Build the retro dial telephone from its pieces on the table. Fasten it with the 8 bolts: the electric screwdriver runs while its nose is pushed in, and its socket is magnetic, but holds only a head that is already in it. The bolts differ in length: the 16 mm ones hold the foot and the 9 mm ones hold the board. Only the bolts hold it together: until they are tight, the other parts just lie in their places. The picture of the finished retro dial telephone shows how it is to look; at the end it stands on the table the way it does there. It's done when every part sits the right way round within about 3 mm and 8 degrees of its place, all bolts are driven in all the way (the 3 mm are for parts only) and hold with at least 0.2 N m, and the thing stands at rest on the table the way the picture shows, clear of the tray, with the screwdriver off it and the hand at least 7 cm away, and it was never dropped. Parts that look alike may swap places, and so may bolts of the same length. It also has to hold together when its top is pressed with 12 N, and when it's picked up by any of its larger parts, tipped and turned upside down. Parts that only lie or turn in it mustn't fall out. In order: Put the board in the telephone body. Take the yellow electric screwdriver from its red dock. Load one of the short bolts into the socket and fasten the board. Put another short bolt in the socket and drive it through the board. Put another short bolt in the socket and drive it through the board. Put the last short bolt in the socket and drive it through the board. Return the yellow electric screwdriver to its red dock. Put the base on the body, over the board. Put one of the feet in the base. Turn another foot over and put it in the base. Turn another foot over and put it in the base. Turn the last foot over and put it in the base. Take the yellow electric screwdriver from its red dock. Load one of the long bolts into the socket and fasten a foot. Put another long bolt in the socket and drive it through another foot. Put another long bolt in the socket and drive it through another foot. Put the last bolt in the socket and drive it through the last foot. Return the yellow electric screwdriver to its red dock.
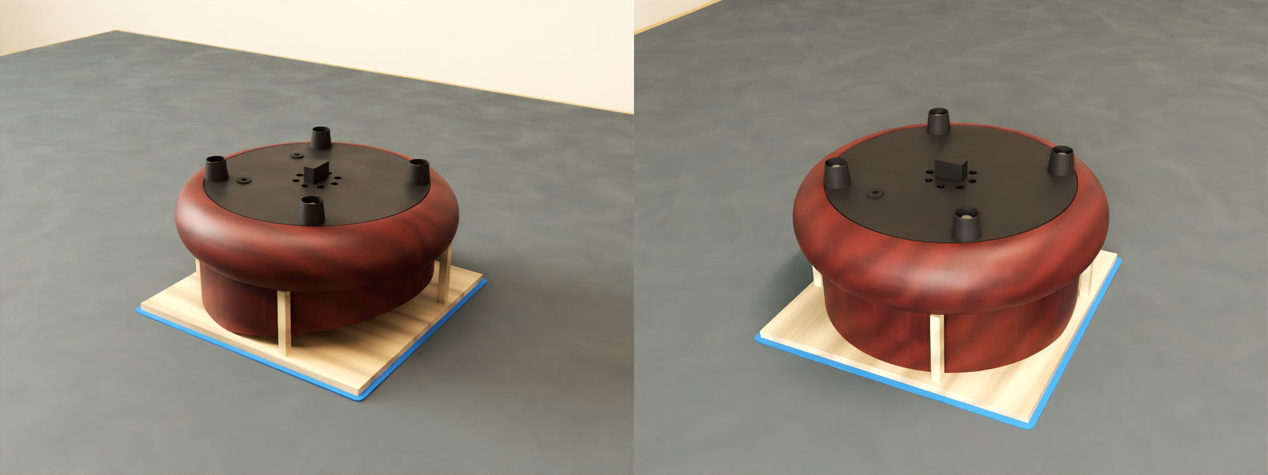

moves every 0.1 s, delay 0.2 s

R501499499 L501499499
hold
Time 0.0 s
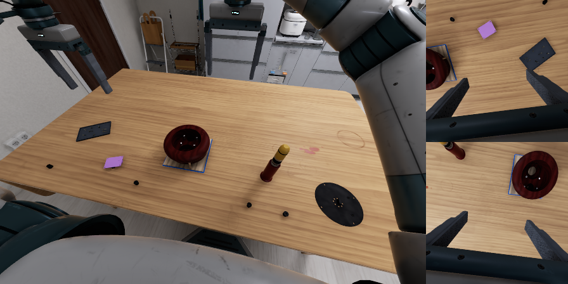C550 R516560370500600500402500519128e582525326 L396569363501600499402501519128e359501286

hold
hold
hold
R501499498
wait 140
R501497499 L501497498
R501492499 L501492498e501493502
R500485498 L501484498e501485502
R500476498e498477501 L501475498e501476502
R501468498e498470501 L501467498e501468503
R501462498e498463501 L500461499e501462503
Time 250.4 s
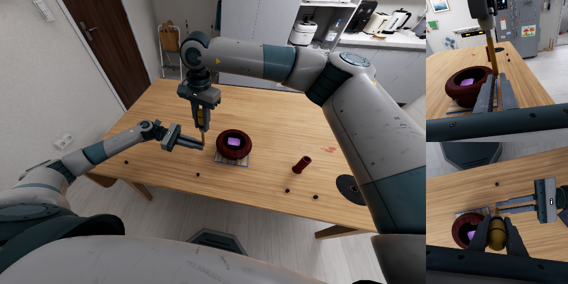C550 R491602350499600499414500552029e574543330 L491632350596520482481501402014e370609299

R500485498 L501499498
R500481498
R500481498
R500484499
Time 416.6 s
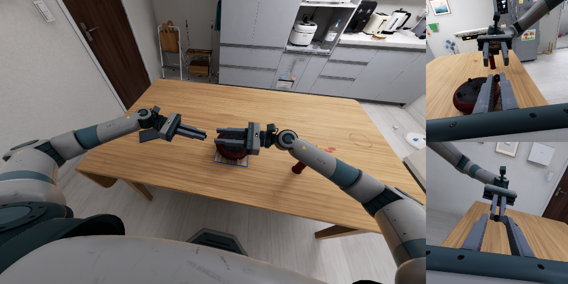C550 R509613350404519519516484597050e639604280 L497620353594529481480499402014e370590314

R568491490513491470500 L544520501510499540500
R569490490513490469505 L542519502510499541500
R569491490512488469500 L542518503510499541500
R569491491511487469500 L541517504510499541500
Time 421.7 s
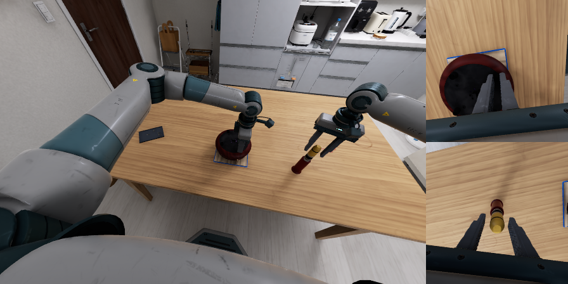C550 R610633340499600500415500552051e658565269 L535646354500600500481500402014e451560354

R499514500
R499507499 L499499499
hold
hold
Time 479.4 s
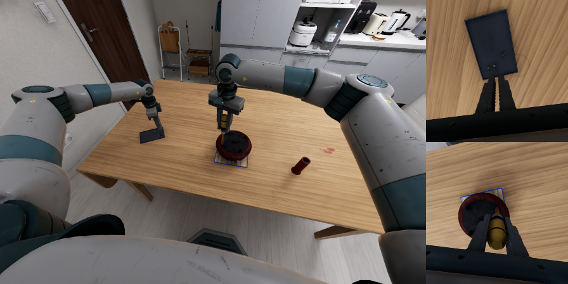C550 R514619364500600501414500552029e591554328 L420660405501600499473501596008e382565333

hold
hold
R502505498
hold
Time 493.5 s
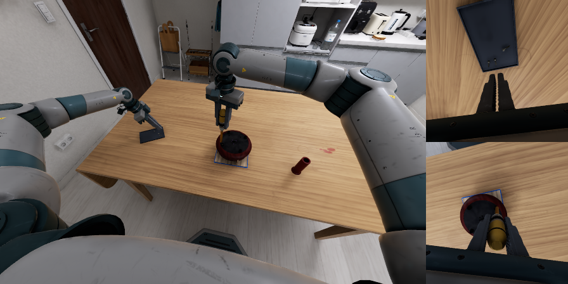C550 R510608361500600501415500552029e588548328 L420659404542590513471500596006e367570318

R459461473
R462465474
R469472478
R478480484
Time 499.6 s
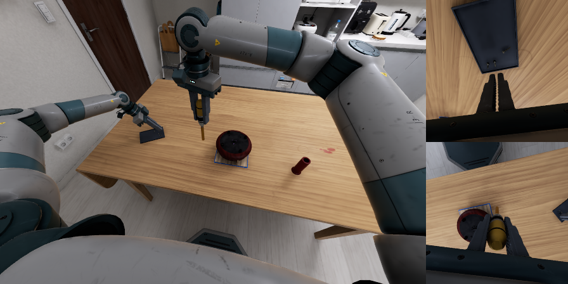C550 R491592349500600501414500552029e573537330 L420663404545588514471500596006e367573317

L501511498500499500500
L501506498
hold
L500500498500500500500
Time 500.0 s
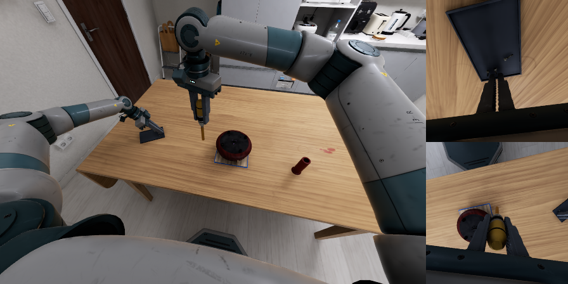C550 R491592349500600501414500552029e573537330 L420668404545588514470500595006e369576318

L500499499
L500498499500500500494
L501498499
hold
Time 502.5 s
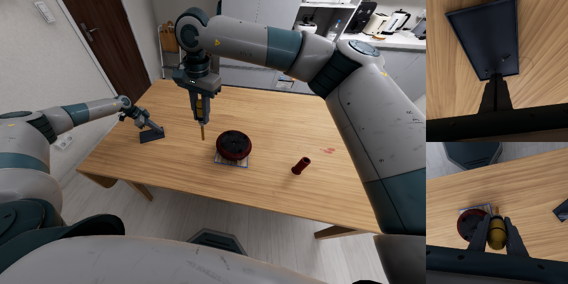C550 R491592349500600501414500552029e573537330 L419667405545588514470500595002e369576318

hold
L501500499500500500514
L501499499500500500508
hold
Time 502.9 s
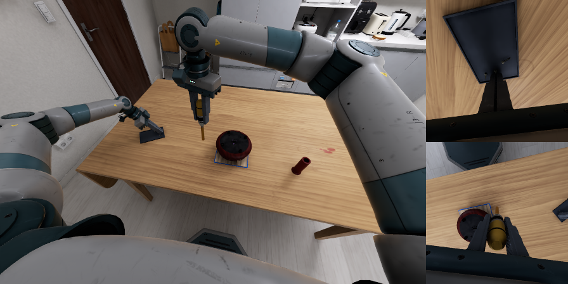C550 R491592349500600501414500552029e573537330 L419669405545588514470500595015e369576318

hold
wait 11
L500498499500500502500
L500498499499500506500e506494509
L500498498497501512500
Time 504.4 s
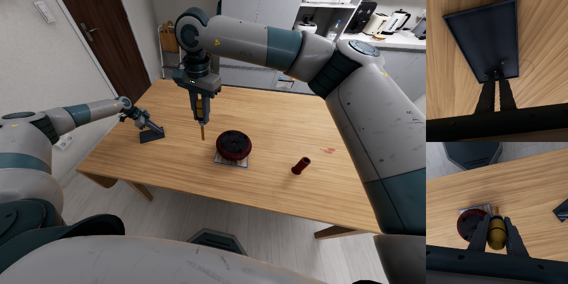C550 R491592349500600501414500552029e573537330 L419669405545588514470501595010e369576319

L500498498495500518500
L499499498493500523500
L497500498492500526500
L497501498492500526500
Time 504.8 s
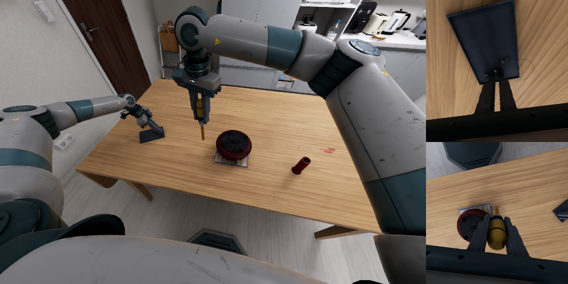C550 R491591349500600501414500552029e573537330 L419668405531595509470500596010e373571323

L496501499493500524500
L497501499495500518500
L498500498497500512503
R500498498 L499500498499500506503
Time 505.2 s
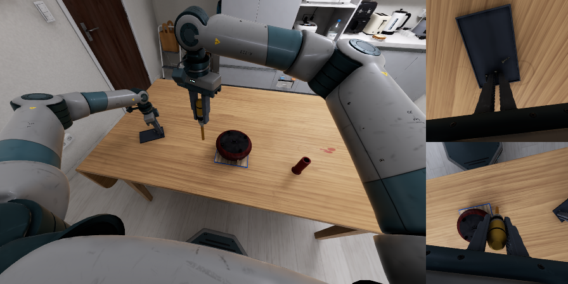C550 R491591349500600501414500552029e573537330 L418669405506600501470501596010e381568331

L500499498500500503495
L501499499500500501500
L501498499
L500498499
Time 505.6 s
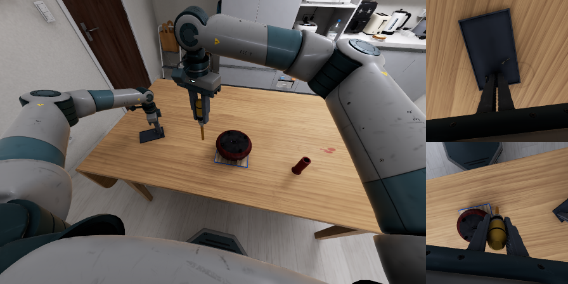C550 R491591349500600501414500552029e573537330 L417670405501600500470500596005e383568333

L499498498
L498498498
L497498498500500500495
L498498498
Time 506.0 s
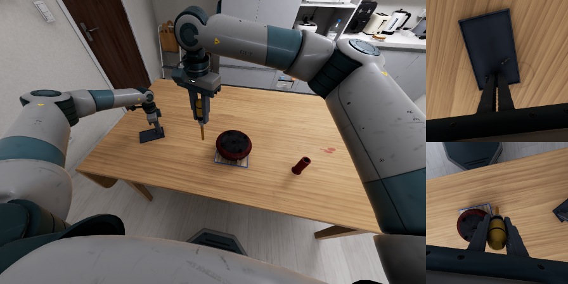C550 R491591349500600501414500552029e573537330 L417669405501600500470500596005e383568333

hold
hold
hold
hold
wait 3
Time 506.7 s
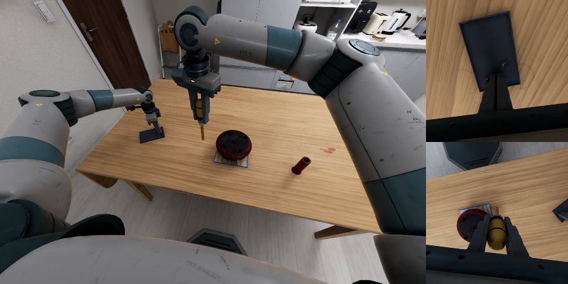C550 R491591349500600501414500552029e573537330 L416669404501600500470500596002e383568333

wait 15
L501496499
L501493499
L503487497500503499500
L506481494500507497500
L513479490500516493500
L521479484500527489500
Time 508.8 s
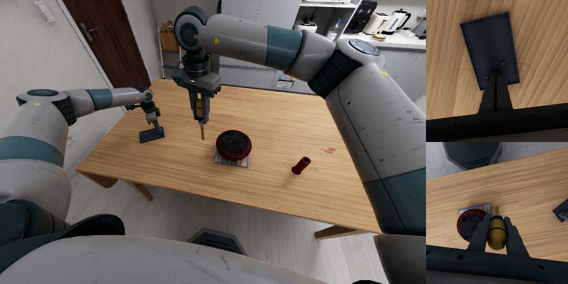C550 R491591349500600501414500552029e573537330 L417667404502600500473501596002e382567332

L529483479501537485500
L534485474502544482500
L537487473505547480500e486504488
L538486472507547479500
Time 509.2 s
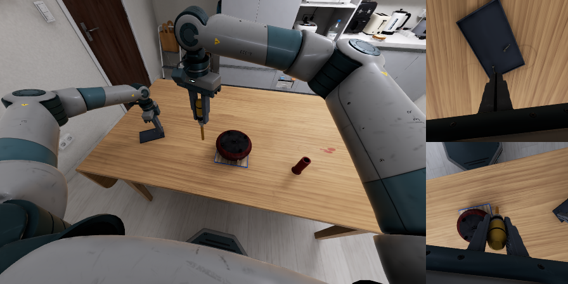C550 R491591349500600501414500552029e573537330 L424661399515599498507501600002e377566328

L537486472509547478500
L537485473512546477500
L538485473514546477500
L538486472517545476500
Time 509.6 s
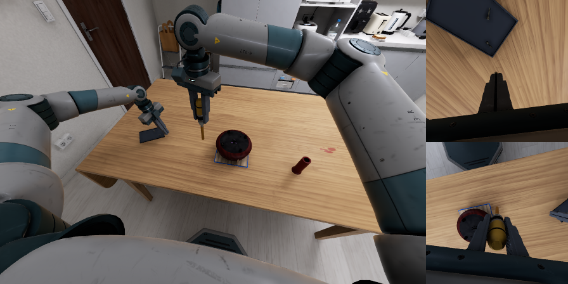C550 R491591349500600501414500552029e573537330 L436657391535594494554485583002e372567324

L538485472520544476500
L537485472522542475500
L537485472524540475500
L537484472526539475500
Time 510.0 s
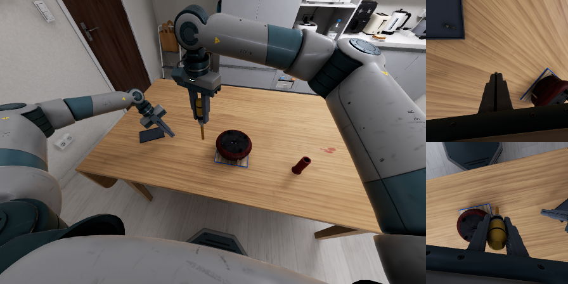C550 R491591349500600501414500552029e573537330 L448653382554584490578455544002e368571319

L537484472528537474500
L537484472530536474500
L536484472532534474500
L536484472533532473500
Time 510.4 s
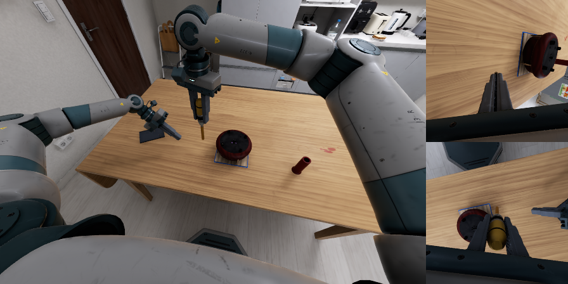C550 R491591349500600501414500552029e573537330 L459648374570570487570429494002e366577314

L535483473535530473500
L535483473536527472500e502526488
L535483473538525472500
L535483473539523472500
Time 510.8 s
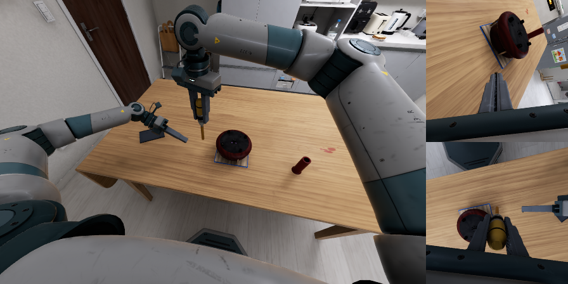C550 R491591349500600501414500552029e573537330 L471643366583553484538425447002e365585310

L534484473541520472500
L534483473542518471500
L533483473542515472500
L532483474541513472500
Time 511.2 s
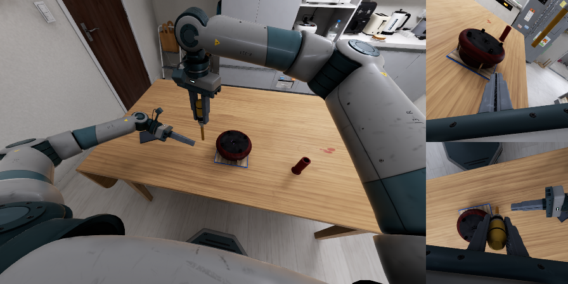C550 R491592349500600501414500552029e573537330 L481639358592534483502450414002e366595305

L528485477536509476500
L522488482528506481500
L514492488518504487500
L508495493510502493500
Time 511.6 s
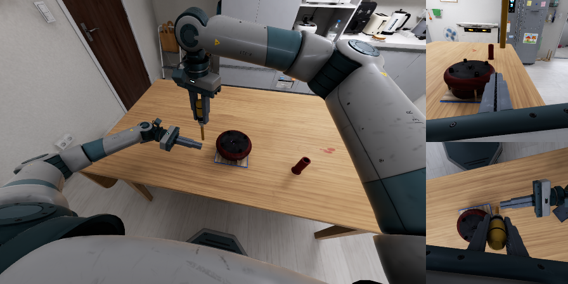C550 R491592349500600501414500552029e573537330 L490635351597516482483490402002e370607300

hold
hold
hold
hold
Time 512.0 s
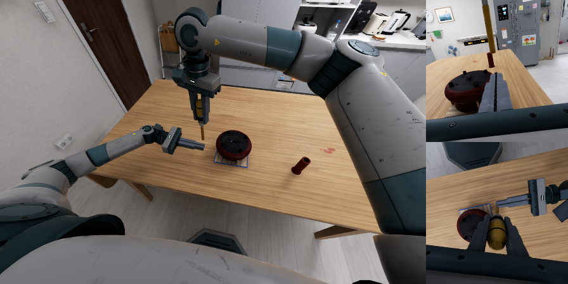C550 R491592349500600501414500552029e573537330 L492634349598511481481500402002e371610299

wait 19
R501500499
R501503499
R502509499
R502517499
R503522499
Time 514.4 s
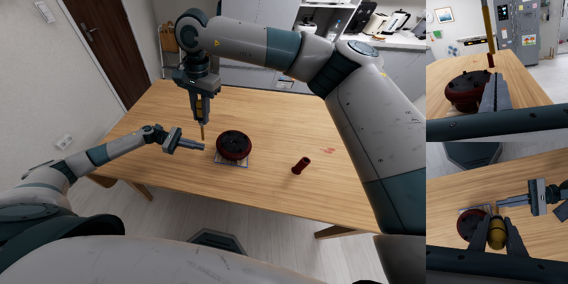C550 R491593349500600501414500552029e573538330 L492634349598511481481500402002e371610299

R502522499
R502518498
R501512498
R501507498 L501498499
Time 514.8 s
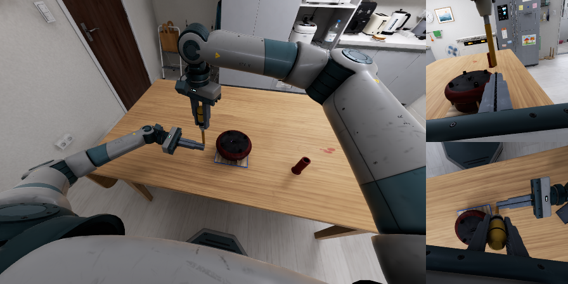C550 R491600349500600500414500552029e574542330 L492634349598511481481500402002e371610299

R501505499
R501503499
R501502499
R500501499
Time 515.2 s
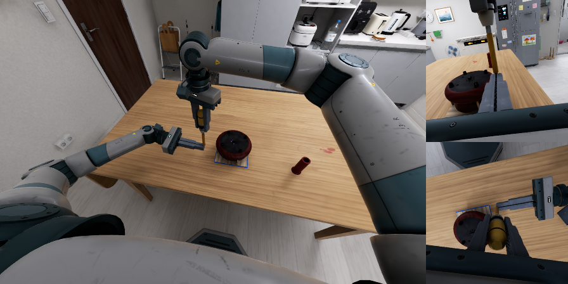C550 R492602350501600501414500552029e574544331 L492634349598511481481500402002e371610299

hold
R499500498
hold
R500499497
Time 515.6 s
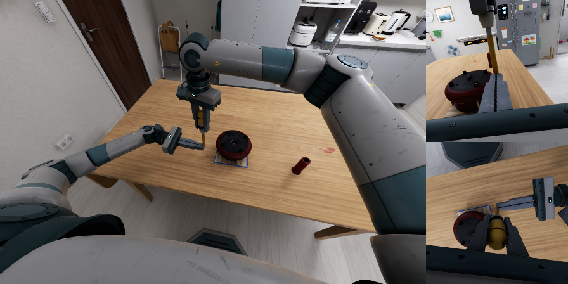C550 R491603350501600500414501552029e573544331 L492634349598512481481500402002e371610299

R501499497
R502499497
R502499498
R502500499
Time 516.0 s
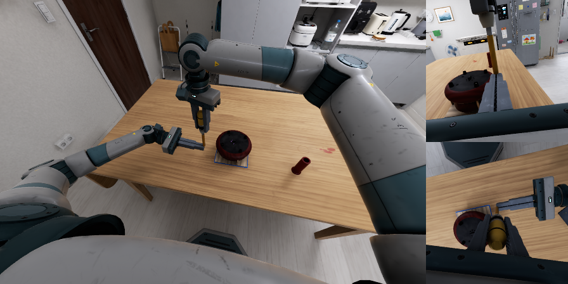C550 R492603349501600501415500552029e574544331 L492634349598512481481500402002e371610299

R501502500
R500504499
R500505499
R500505499
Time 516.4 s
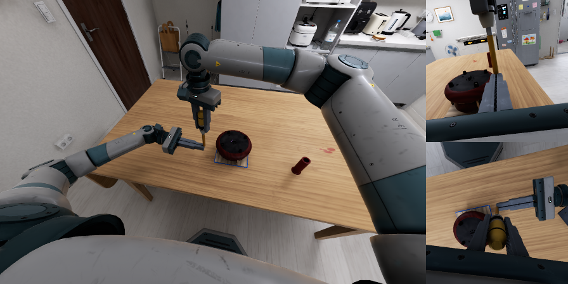C550 R492603349500600501414500552029e574544331 L492634349598512481481500402002e371610299

hold
hold
hold
R501501498
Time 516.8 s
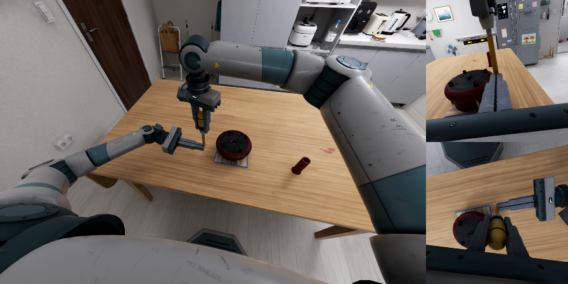C550 R492604350501600500414500552029e574545331 L492634349597512481481500402002e371609299

R501499498
R501497498
hold
hold
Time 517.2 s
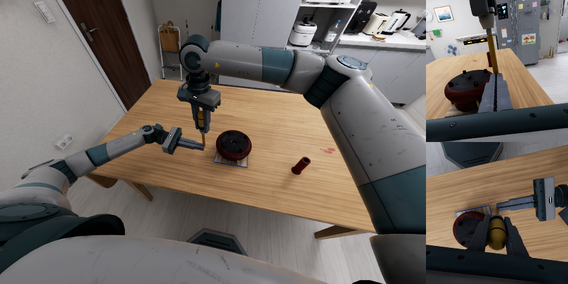C550 R492603349501600501414500552029e574544331 L492634349597512481481500402002e371609299

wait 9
L501498498500500500514
L501498499500500500507
hold
hold
L501498499500500499500
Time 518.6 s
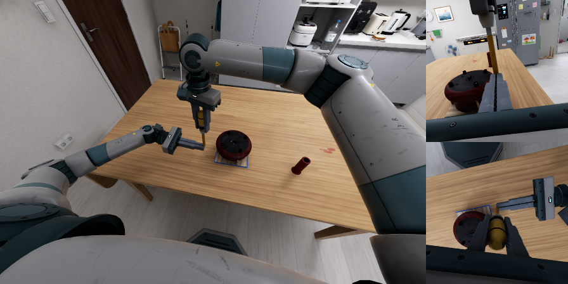C550 R492603349501600501414500552029e574544331 L492634349597512481481500402002e371609299

hold
L500498498500500499506
hold
hold
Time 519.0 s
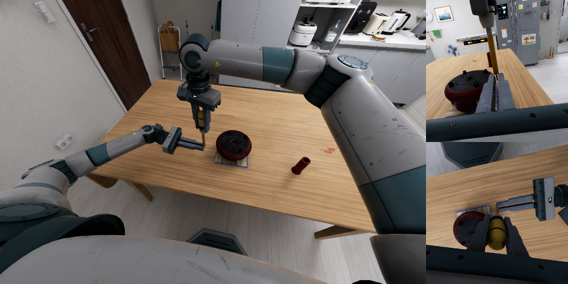C550 R492603349501600501414500552029e574544331 L492634349598512481481500402008e371610299

R501498499
R501496499 L501500499
R501493499
R501488499
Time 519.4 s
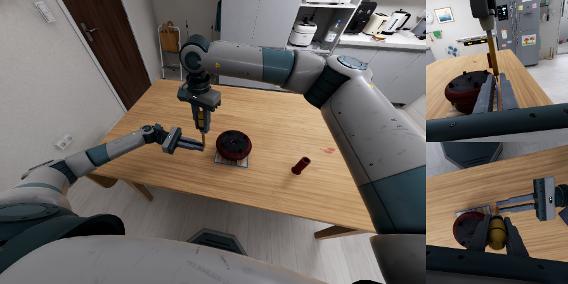C550 R492604349500600501414500552029e574545331 L492634349598511481481500402014e371610299

R501482499
R501480499
R501481498
R501486499
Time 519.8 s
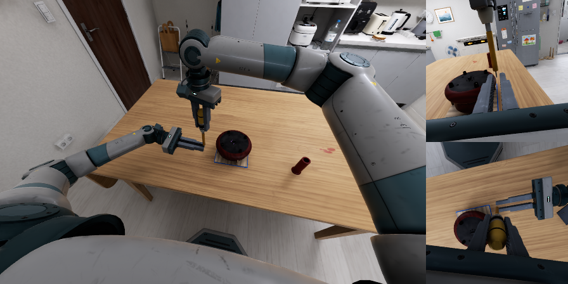C550 R492600349500600501414500552029e574542330 L492634349598511481481500402014e371610299

hold
hold
hold
hold
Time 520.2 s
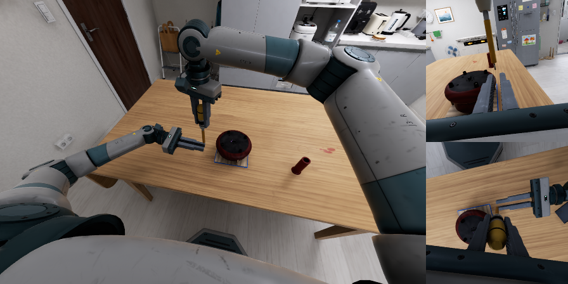C550 R492597350500600501414500552029e574540330 L492634349598511481481500402014e371610299

hold
hold
hold
hold
hold
hold
hold
hold
R501498498
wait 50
R503499500 L499499499
R509500502 L495498500
R518503507 L488498502501500501500e494493501
R532505514 L477498506502500502500
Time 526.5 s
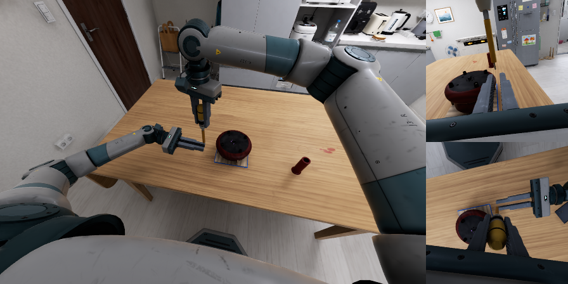C550 R492597350500600501414500552029e574540330 L491634350598511481481500402014e371610299

R544508520 L467501512504501506500
R554509524 L459505520507501511500
R558510526 L454511528511502516503
R560510527 L451515534514503521500
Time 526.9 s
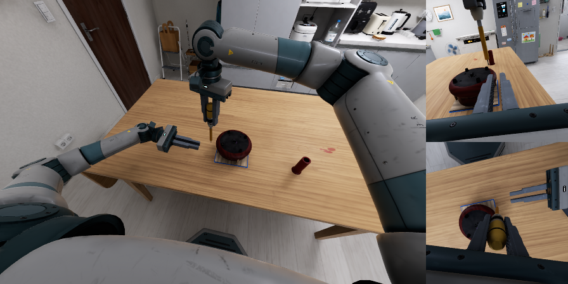C550 R504599356500600500414500552029e584542329 L483634353597517481481503402014e367604299

R561510527 L449518538516504524495
R561511527 L448518540517505526500
R562511527 L448518539517506526495
R561511527 L447519539516506526500
